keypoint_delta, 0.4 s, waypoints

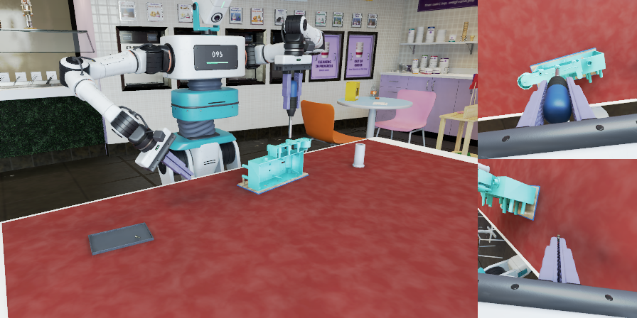R -165 373 1033, 57 72 40, -48 69 -55, 2. L 180 177 1190, -1 100 1, -82 0 -57, 34. Base. Camera 462, 0 30 95, 100 1 0

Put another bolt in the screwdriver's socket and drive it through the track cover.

R528511558518453528539458513 L471498509508501505491501494 B500500500
